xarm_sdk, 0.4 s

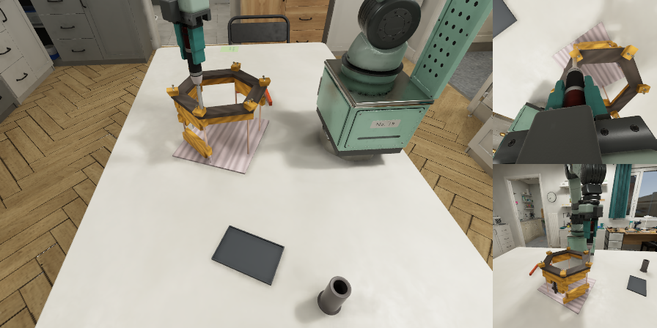R 477 72 348, -1 0 -100, 70 -71 -1, 30. Camera 395 648 584, -4 -70 -72, -100 7 -1
arm.set_servo_cartesian([476.8, 72.0, 348.5, -179.6, 0.2, 44.8])
arm.set_gripper_position(270)

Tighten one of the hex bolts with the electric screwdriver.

arm.set_servo_cartesian([476.8, 72.0, 343.4, -179.4, 0.1, 44.7])
arm.set_gripper_position(0)
